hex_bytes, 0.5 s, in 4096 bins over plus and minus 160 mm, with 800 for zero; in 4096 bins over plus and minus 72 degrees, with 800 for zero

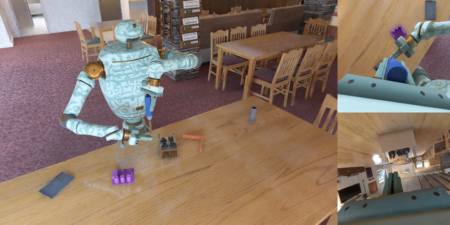R -119 783 1023, 90 35 24, -26 0 97, 3. L -114 589 1021, -21 94 -26, -77 0 64, 32. Base. Camera 930, -1 52 85, 100 2 0

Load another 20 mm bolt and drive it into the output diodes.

800800800800800800FF079F7FD88B800800800FFC800800800
